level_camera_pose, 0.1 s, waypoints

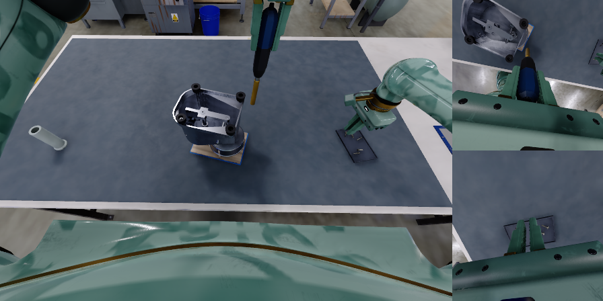R 419 482 334, 0 100 -1, -17 1 98, 8. L 71 189 328, 0 100 0, 100 0 -2, 28. Base. Head 1 62. Camera 1353, 0 89 46, 100 0 0
R605621333500600499483501598008 L518547332500600500600500498028 B500500500 E500500

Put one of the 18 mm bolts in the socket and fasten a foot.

R604620333500600500482500598009 L518547332500600500600500498018 B501463499
